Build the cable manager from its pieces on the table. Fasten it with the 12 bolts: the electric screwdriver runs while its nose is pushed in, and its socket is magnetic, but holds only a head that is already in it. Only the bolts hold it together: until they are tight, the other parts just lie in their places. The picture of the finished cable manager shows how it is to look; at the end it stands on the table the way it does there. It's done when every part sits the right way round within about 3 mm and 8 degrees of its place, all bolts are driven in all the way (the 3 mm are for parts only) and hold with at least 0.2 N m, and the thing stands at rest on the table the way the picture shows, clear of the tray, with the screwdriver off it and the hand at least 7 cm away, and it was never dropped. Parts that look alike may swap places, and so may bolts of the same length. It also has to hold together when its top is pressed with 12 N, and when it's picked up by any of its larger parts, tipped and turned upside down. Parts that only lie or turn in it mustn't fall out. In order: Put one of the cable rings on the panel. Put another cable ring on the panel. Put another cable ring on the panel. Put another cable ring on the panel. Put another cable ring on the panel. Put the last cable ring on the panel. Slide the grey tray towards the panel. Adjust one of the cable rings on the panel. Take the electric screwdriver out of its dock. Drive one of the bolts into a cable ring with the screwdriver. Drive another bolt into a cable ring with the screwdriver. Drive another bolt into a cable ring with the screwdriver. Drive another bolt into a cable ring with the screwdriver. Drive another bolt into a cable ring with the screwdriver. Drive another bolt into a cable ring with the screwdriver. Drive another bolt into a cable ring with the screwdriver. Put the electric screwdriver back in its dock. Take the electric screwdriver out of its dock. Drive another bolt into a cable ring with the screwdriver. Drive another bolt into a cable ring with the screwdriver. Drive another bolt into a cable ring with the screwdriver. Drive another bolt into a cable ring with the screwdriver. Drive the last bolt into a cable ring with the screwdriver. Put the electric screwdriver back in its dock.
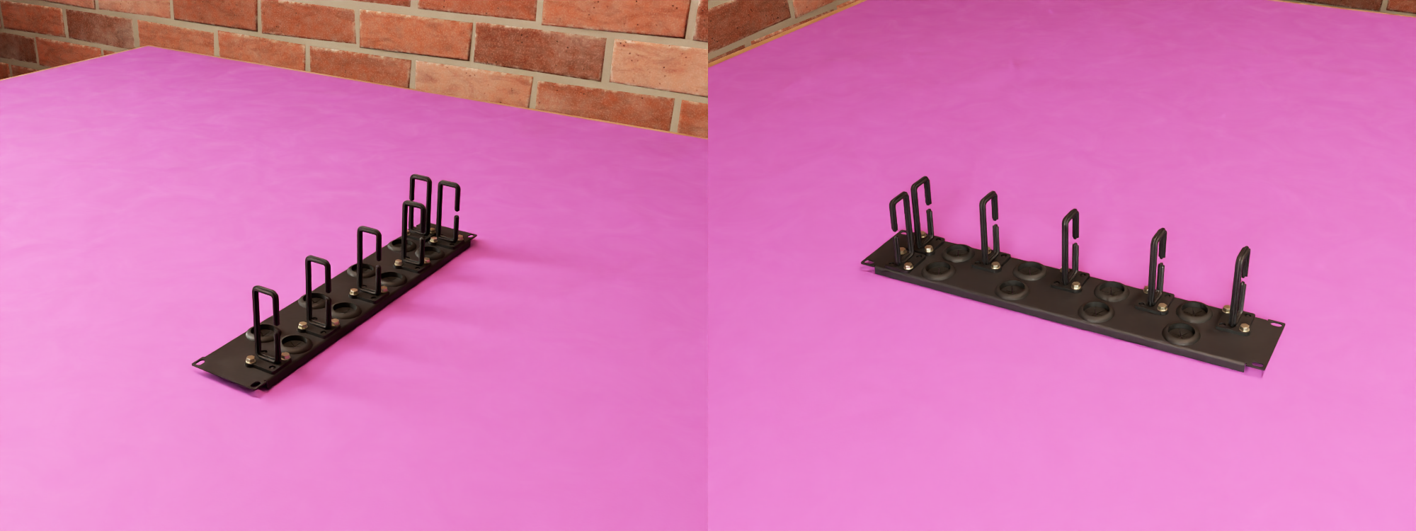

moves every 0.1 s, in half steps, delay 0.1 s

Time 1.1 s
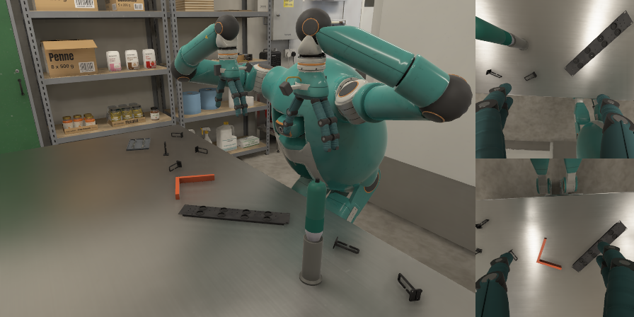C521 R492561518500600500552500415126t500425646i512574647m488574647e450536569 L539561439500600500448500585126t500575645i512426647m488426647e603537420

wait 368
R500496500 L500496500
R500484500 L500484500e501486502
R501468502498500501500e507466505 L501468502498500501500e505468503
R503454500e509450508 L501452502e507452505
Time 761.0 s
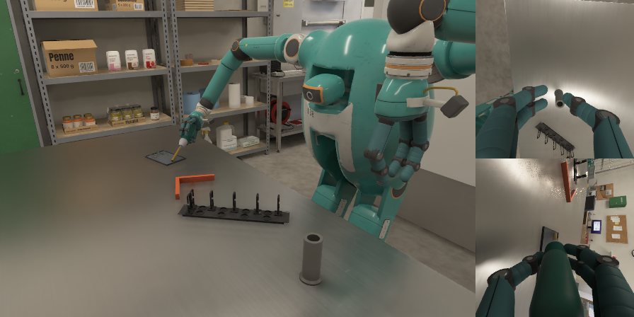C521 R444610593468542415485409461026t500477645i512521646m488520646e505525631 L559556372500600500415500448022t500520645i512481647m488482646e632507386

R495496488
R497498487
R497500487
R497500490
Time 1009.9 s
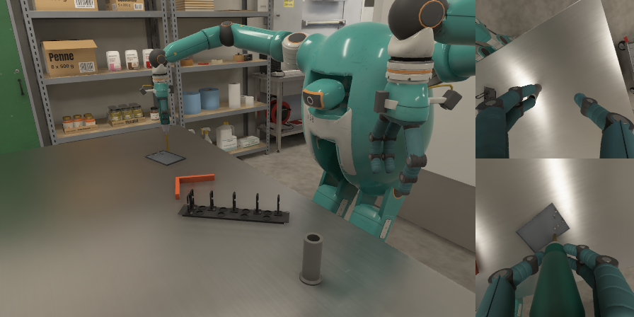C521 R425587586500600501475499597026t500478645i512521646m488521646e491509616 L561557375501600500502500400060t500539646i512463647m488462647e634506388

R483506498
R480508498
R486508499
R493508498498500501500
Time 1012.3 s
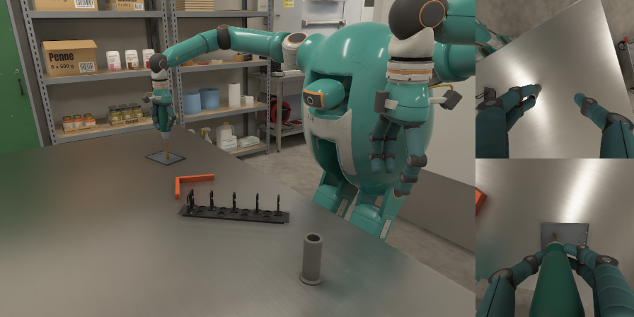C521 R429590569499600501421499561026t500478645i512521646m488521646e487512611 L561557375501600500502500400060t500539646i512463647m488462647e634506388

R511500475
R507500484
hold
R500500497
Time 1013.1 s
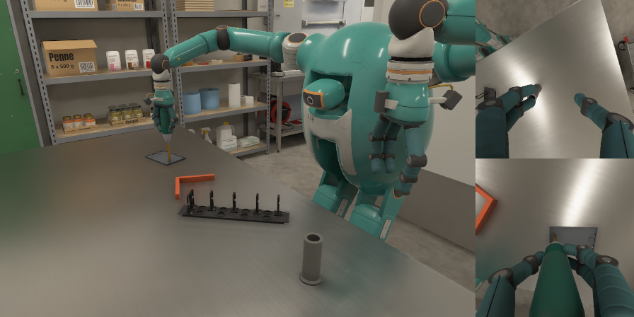C521 R431590563499600501421499561026t500478645i512521646m488521646e486512610 L561557375500600500502500400060t500539646i512463647m488462647e634506388

R501500504500500500500
hold
hold
hold
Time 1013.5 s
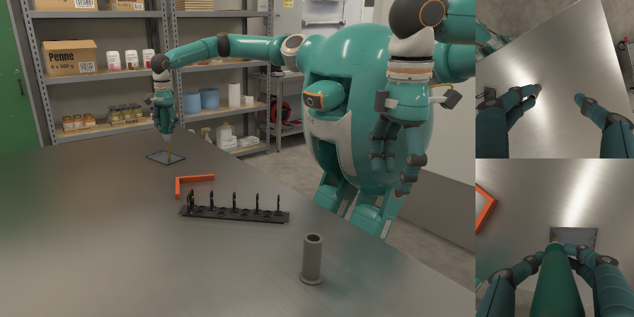C521 R431590563499600500421499561026t500478645i512521646m488521646e486519612 L561557375500600500502500400060t500539646i512463647m488462647e634506388

hold
hold
hold
hold
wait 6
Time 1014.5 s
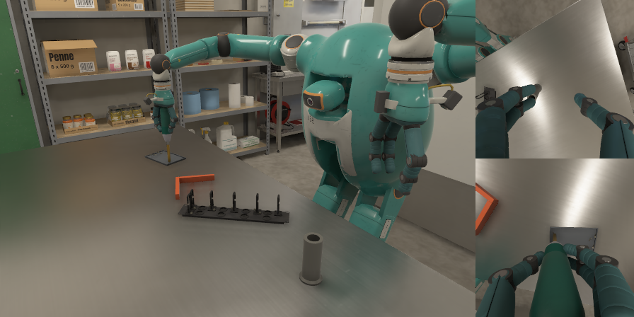C521 R431590563499600500421499561026t500478645i512521646m488521646e486519612 L561557375500600500502500400060t500539646i512463647m488462647e634506388

Ri500479492
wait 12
R503500497
R505500496
R508500494
R508500494500496500500
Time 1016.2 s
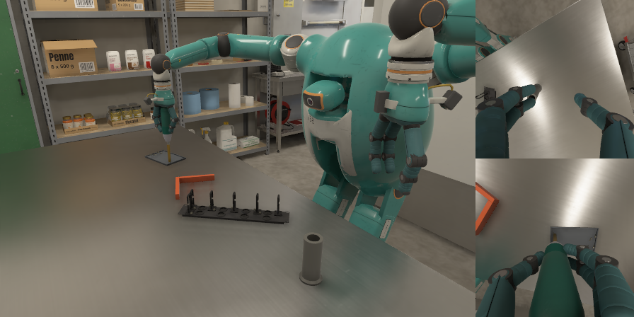C521 R432590562499600501421499561026t500478645i512521646m488521646e487519612 L561557375501600500502500400060t500539646i512463647m488462647e634506388

R508500494500492500500
R506500495499486498500
R503500497499480498500
R503498500499478498500
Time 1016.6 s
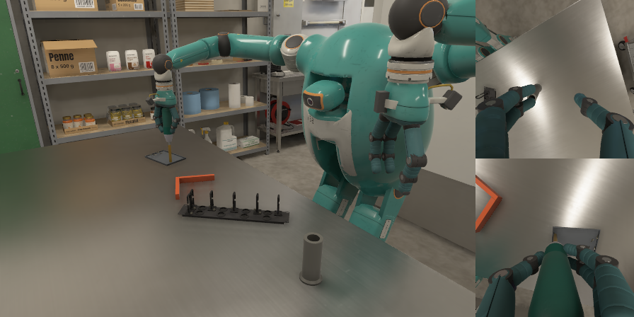C521 R433590561499600501417499556026t500478645i512521646m488521646e487519612 L561557375500600500502500400060t500539646i512463647m488462647e634506388

R503492500499480498500
R503482503499488498500
R498470507
R490460513496510501500
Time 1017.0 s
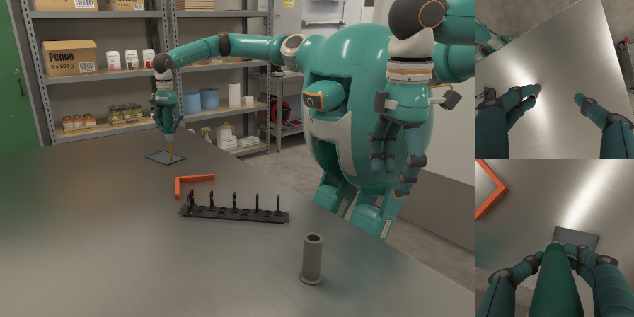C521 R434589562499600500411499545026t500478645i512521646m488521646e487518613 L561557375501600500502500400060t500539646i512463647m488462647e634506388

R481456521493526501500
R470452527488540502500
R463454531486552501500
R463460533483560501500
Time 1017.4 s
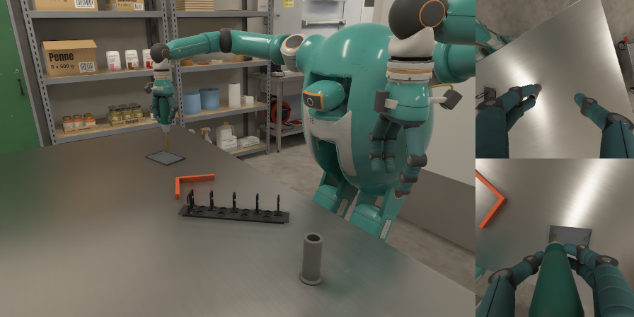C521 R430580565498600495419501559026t500478645i512521646m488521646e489515615 L561557375500600500502500400060t500539646i512463647m488462647e634506388

R468468527482560500500
R472474523480560498500
R474478522481562495500
R480482519481562492500
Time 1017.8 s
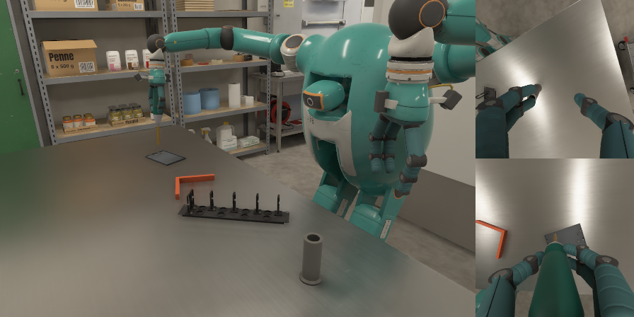C521 R422573571494598483453512587026t500478645i512521646m488521646e491512617 L561557375500600500502500400060t500539646i512463647m488462647e634506388

R484484516479562494500
R489488515480560491500
R493492514477560488500
R497496513477560485500
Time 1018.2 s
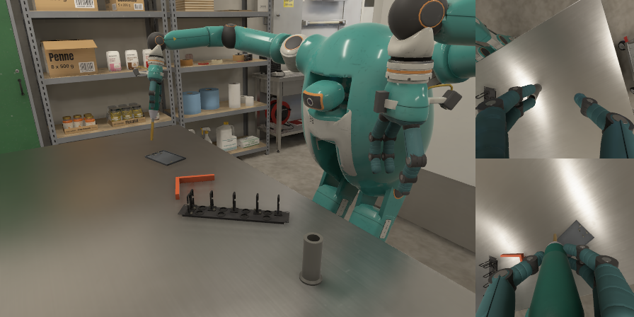C521 R418570574490595472498528596026t500478645i512521646m488521646e494511619 L561557375500600500502500400060t500539646i512463647m488462647e634506388

R500500513477558485500
R503504513476556483500
R506506511476556481500
R509508511477558478500
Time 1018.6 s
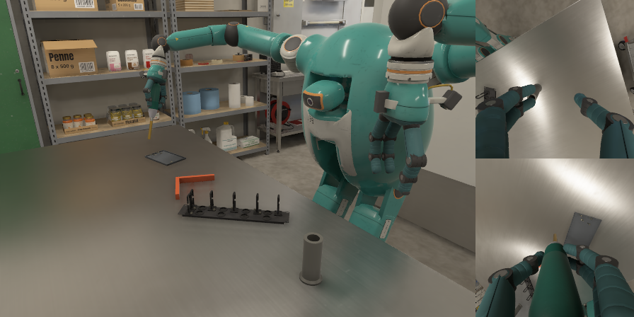C521 R418570577486591461541541581026t500478645i512521646m488521646e497509623 L561557375500600500502500400060t500539646i512463647m488462647e634506388

R512510511477556478500
R515512511475556476500
R516514510474554475500
R516516510473552473500
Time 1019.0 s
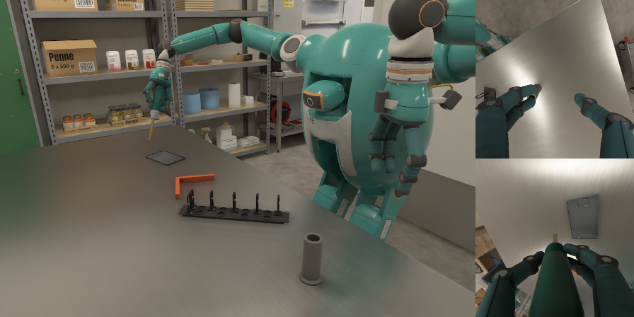C521 R420573579482586452577543548026t500478645i512521646m488521646e501506625 L561557375500600500502500400060t500539646i512463647m488462647e634506388

R517518512473550473500
R520518515473550470500
R521518516473550468500
R523520515472548466500
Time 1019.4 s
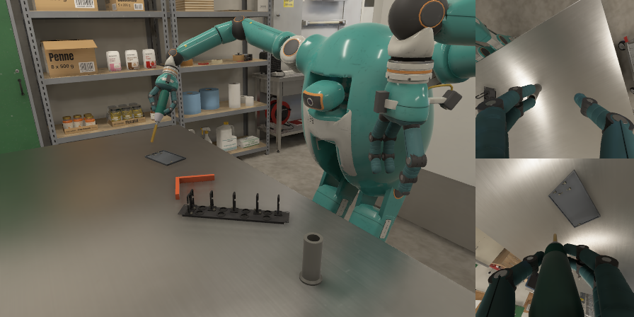C521 R424577582478578441596527501026t500478645i512521646m488521646e505503628 L561557375500600500502500400060t500539646i512463647m488462647e634506388

R523524515472548466500
R524526514471546465500
R526528515469544463500
R525526518471544462500
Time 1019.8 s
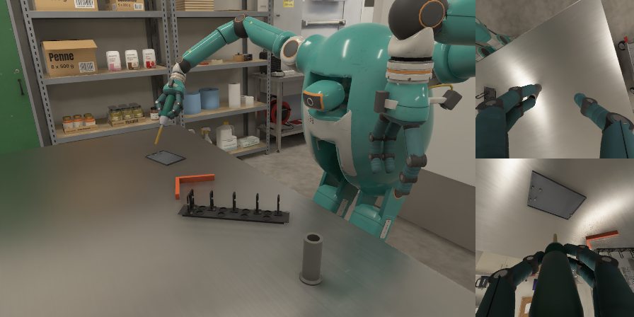C521 R428582584476572434595502468026t500478645i512521646m488521646e507502628 L561557375500600500502500400060t500539646i512463647m488462647e634506388

R525524518471542462500
R525524518470540460500
R528528518468540459500
R528528521468538459500
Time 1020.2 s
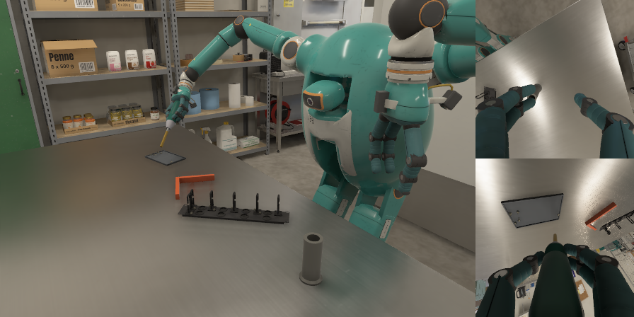C521 R433588588473563427575467443026t500478645i512521646m488521646e507503629 L561557375500600500502500400060t500539646i512463647m488462647e634506388

R528530524470536457500
R526530528467536454500
R526530528467536454500
R527530530467532454500
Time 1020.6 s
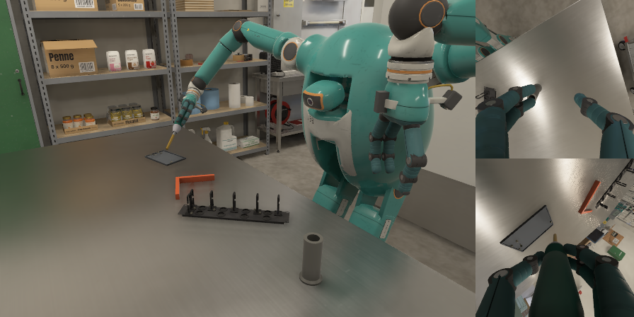C521 R440595594471553420537429439026t500478645i512521646m488521646e506509630 L561557375500600500502500400060t500539646i512463647m488462647e634506388

R530530530469530453500e490532500
R526530528473526458500
R519528520475522463500
R513526513481516474500
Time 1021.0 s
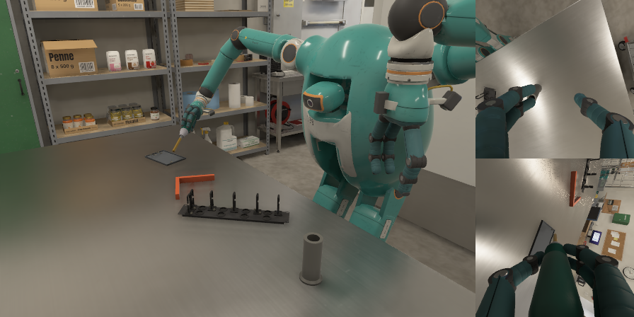C521 R445601599470546416502413451026t500478645i512520646m488521646e505515630 L561558375501600500502500400060t500539646i512463647m488462647e634507387

R509532505489510483500
R503524500495506491500
R500516500
R500508500
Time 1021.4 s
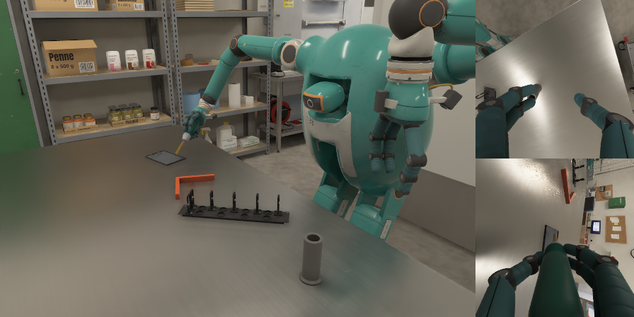C521 R447607601468542415485409461026t500478645i512520646m488521646e504522631 L561557375500600500502500400060t500539646i512463647m488462647e634507388

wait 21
Ri500480493
hold
hold
hold
hold
R499498496
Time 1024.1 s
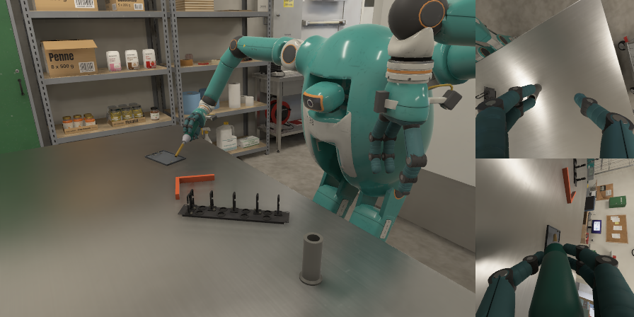C521 R447608601468542415485409461026t500478645i512520646m488521646e504522631 L561557375501600500502500400060t500539646i512463647m488462647e634507387

R497496487
R494496477
R490496469501498502500
R491500471
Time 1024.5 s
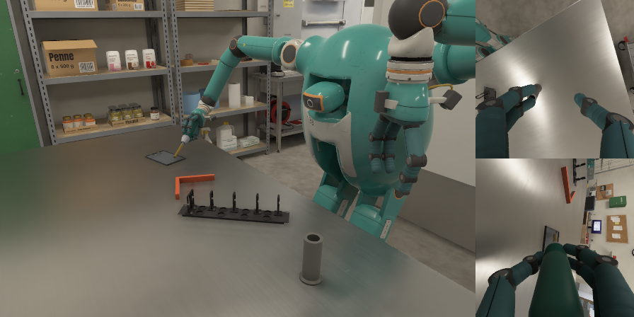C521 R446608597469542415485409461026t500478645i512520646m488521646e503522630 L561557375501600500502500400060t500539646i512463647m488462647e634507387

R493504482
R498510491
R496508493
R494504489
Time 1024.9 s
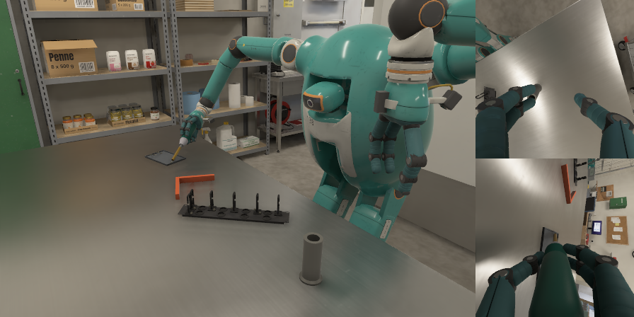C521 R444610593469542415486409460026t500478645i512520646m488521646e502523630 L561557375501600500502500400060t500539646i512463647m488462647e634507387

R494500487
R497498487
R497496487
R497496487
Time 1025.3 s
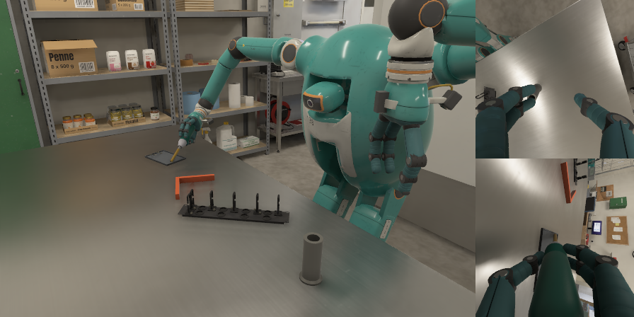C521 R443610591469542415486409460026t500478645i512520646m488521646e502523629 L561557375501600500502500400060t500539646i512463647m488462647e634507387

R498498488
R498498491
R496498493
R498500494
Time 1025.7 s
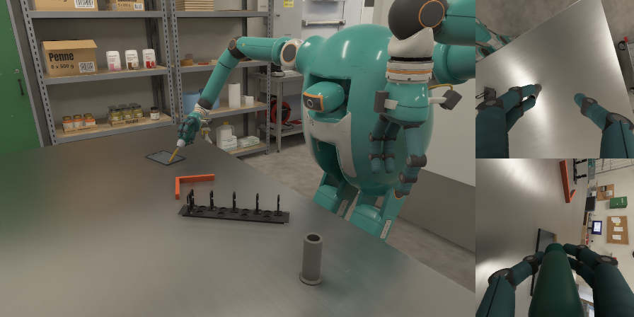C521 R443610589469542415486409460026t500478645i512520646m488521646e502523629 L561557375501600500502500400060t500539646i512463647m488462647e634507387

R497502497
hold
R499498498
hold
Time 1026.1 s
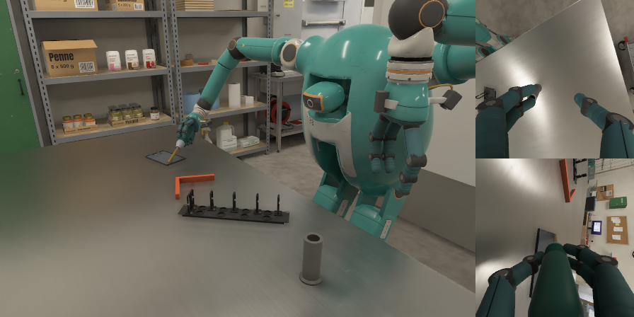C521 R442610588469542415486409460026t500478645i512520646m488521646e502523629 L561557375501600500502500400060t500539646i512463647m488462647e634507387

hold
hold
hold
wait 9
R500500497
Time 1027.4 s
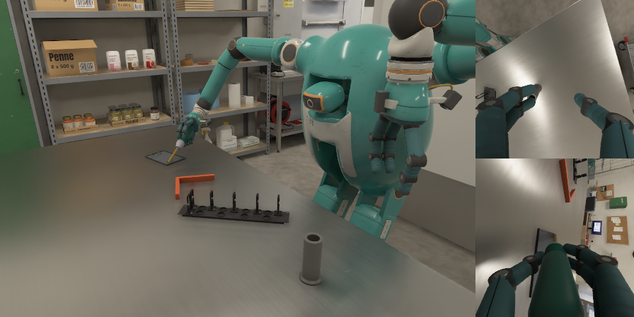C521 R442610588469542415486409460026t500478645i512520646m488521646e502523629 L561557375501600500502500400060t500539646i512463647m488462647e634507387

R500500497505494512500e495498494
R502502496510484531500
R500502497517478546500t500527487
R504508499521474550500
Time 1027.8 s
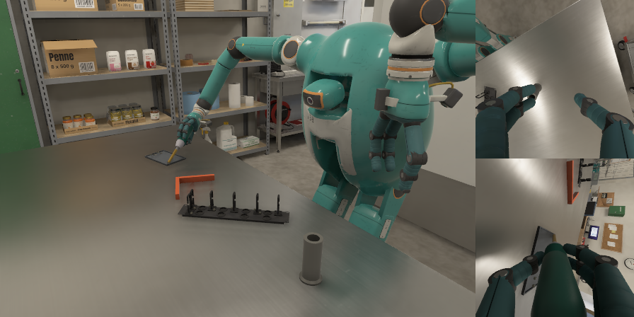C521 R442610588469542415502411455026t500478645i512520646m488521646e501523628 L561557375500600500502500400060t500539646i512463647m488462647e635506388

hold
R502500496496504493500
R503498495485520460500
R501496494480528441500
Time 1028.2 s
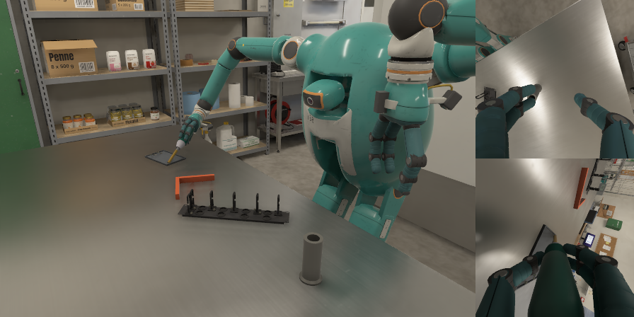C521 R442610588468542415513413453026t500477645i512520646m488521646e501523629 L561558375501600500502500400060t500539646i512463647m488462647e634506388

R499494496477532434500
R500494497474534431500
R500496497475532435500
R499498498478528438500
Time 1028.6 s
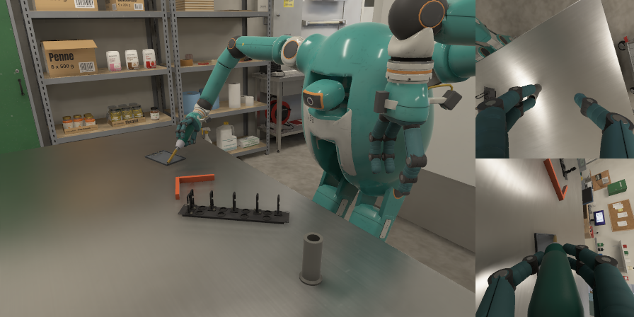C521 R442609587468542415455414475026t500477645i512520646m488521646e501522629 L561557375501600500502500400060t500539646i512463647m488462647e634506388

R498500501488516463500
R498504501501498504500
R498506501512482537500
R498504501522472555500
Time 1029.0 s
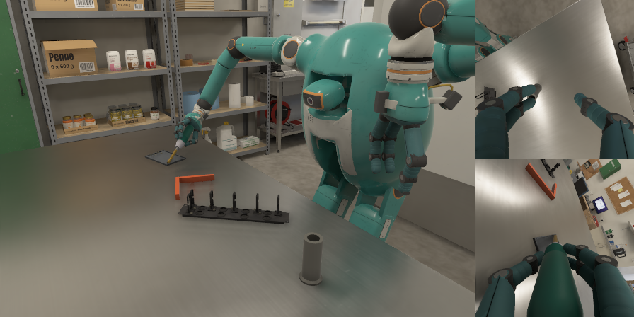C521 R442610587468542415447418480026t500477645i512520646m488521646e501523628 L561557375500600500502500400060t500539646i512463647m488462647e634506388

R500502500525468562500
R502502499525468565500
R503502500525468565500
R501502502526468566500
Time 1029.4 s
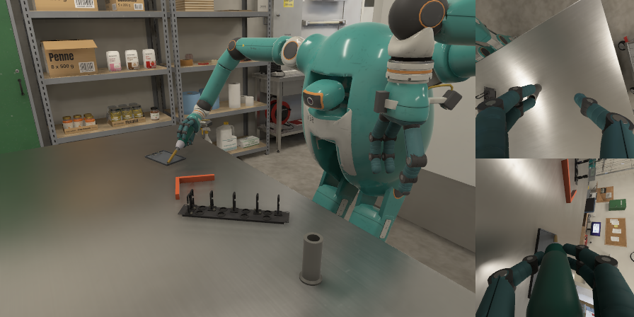C521 R442611588469542415495409458026t500477645i512520646m488521646e501524629 L561557375501600500502500400060t500539646i512463647m488462647e634506388

R501500502524470561500
R500498503518476547500
R499492506
R498484507498502491500
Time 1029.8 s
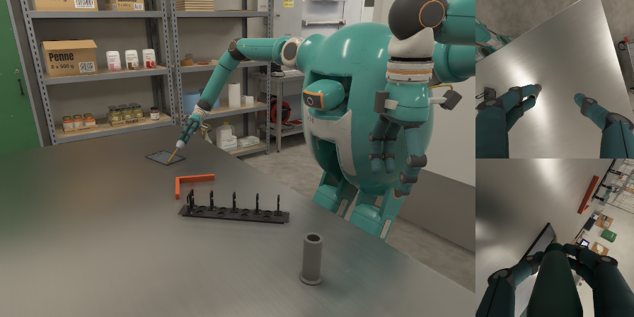C521 R442611588469542415538423448026t500477645i512520646m488521646e502524629 L561557375501600500502500400060t500539646i512463647m488462647e634506388

R495474509489516465500
R496468511481526446500
R498468510479530443500
R498472507482526450500
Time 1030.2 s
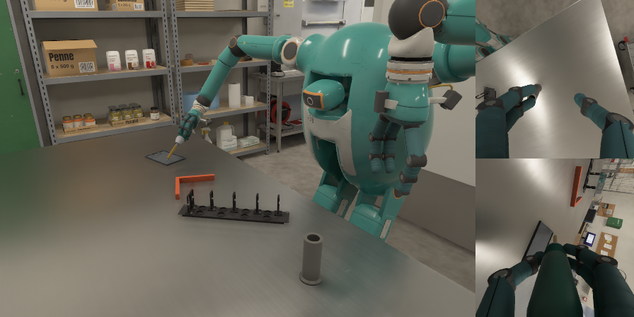C521 R441605590469542415508412454026t500477645i512520646m488521646e503521630 L561557375501600500502500400060t500539646i512463647m488462647e634506388

R499482506489516468500
R500492503494506487500
R500498500497502497500
hold
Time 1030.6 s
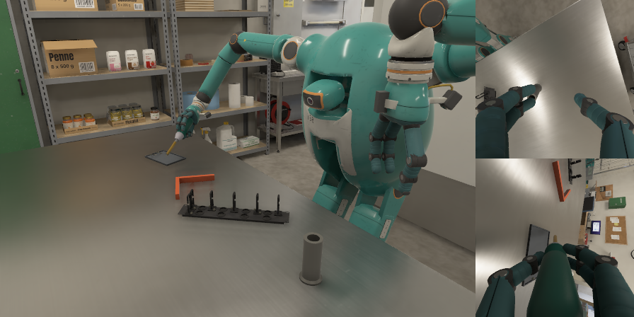C521 R441603591469542415486409460026t500477645i512520646m488521646e503518630 L561557375501600500502500400060t500539646i512463647m488462647e634506388

hold
Rm500478491
hold
hold
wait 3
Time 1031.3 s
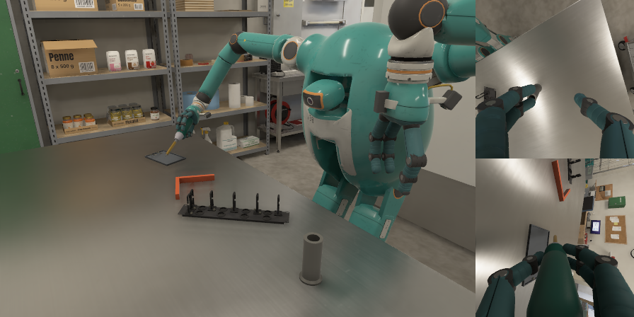C521 R441602591468542415486409461026t500477645i512520646m488521646e503518630 L561557375501600500502500400060t500539646i512463647m488462647e634506388

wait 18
Ri500480492
hold
hold
hold
hold
hold
hold
hold
hold
hold
hold
hold
hold
hold
hold
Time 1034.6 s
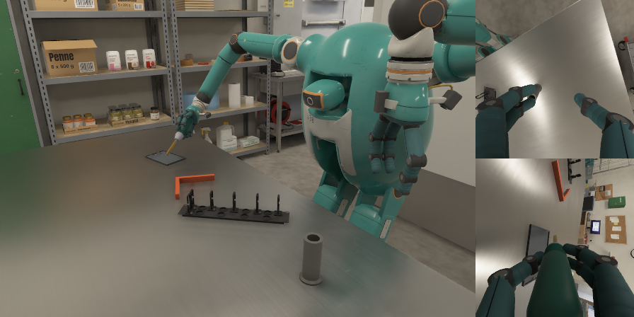C521 R441603591468542415486409461026t500477645i512520646m488521646e503518630 L561557375501600500502500400060t500539646i512463647m488462647e634506388

hold
hold
hold
hold
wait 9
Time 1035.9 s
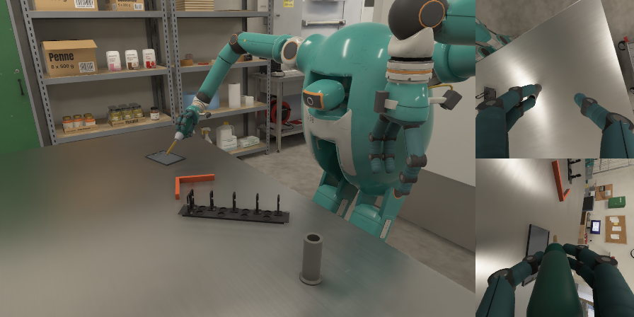C521 R441603591468542415486409461026t500477645i512520646m488521646e503518630 L561557375501600500502500400060t500539646i512463647m488462647e634506388

hold
hold
hold
hold
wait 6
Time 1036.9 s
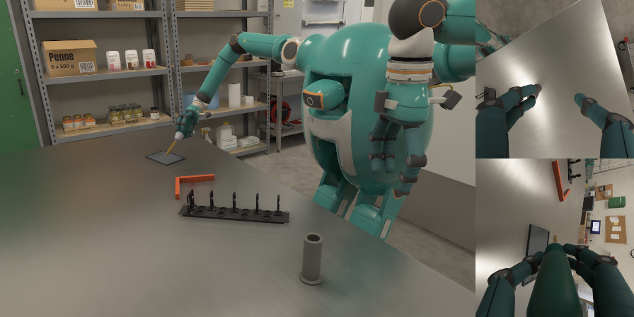C521 R441603591468542415486409461026t500477645i512520646m488521646e503518630 L561557375501600500502500400060t500539646i512463647m488462647e634506388

hold
Rt500528487
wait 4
Rm500479492
hold
hold
hold
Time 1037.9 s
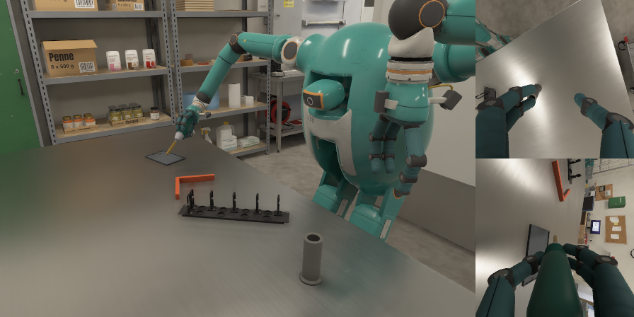C521 R441603591468542415486409461026t500477645i512520646m488521646e503518630 L561557375501600500502500400060t500539646i512463647m488462647e634506388

hold
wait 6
Lt500498500i500502500m500502500
L497502505503496500500t500495500i500505500m500505500
L491504515504492499500t500493500i500507500m500507500
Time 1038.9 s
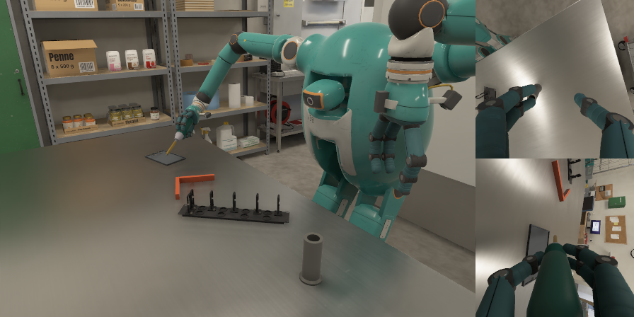C521 R441603591468542415486409461026t500477645i512520646m488521646e503518630 L561557375500600500503500400058t500538646i512463647m488463647e634506388

L479512528510484497500t500488500i500512500m500512500
L465522542516474497500t500488500i500512500m500512500
L455530553522466495500t500487500i500512500m500512500
L450532559525460492500t500487500i500512500m500512500
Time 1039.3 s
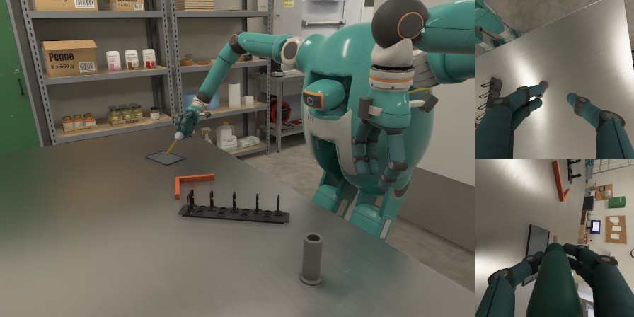C521 R441603591468542415486409461026t500477645i512520646m488521646e503518630 L554562384502599512521511403030t500524646i512477647m488476647e627510385

L446534563527458488500
L441536564525458487500t500491497i500507498m500507498
L441534567527458486500t500482492i500515495m500515495
L444532570526458484500t500476488i500519492m500519492
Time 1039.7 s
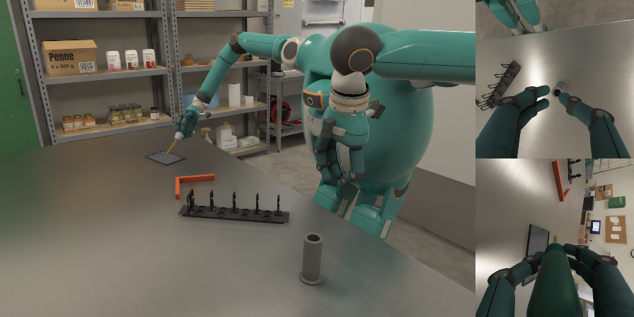C521 R441603591468542415486409461026t500477645i512520646m488521646e503518630 L543568397504596529548523415010t500513644i512486646m488485646e617516384

L446532570526458481500t500483492i500514495m500514495
L448532572525460480500t500511506i500494504m500494504
L448532572525460477500
L448532572525462477500
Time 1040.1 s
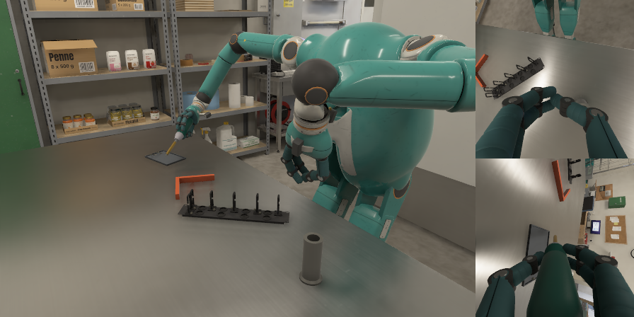C521 R441603591468542415486409461026t500477645i512520646m488521646e503518630 L532575412507588548574528439000t500505642i512493645m488493645e604524384

L448534572525464474500i500497501
L448534569524464472500
L447532567524466470500
L449532568524468470500
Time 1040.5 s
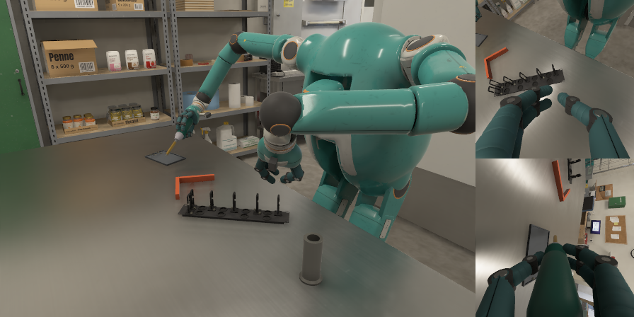C521 R441603591468542415486409461026t500477645i512520646m488521646e503518630 L520582428508576565592519467007t500513646i512488647m488488647e592533387

L448534569525468467500e444530526
L446534570525470464500e434500526
L446532570523474465500e424476534
L448530569522476467500e425474541
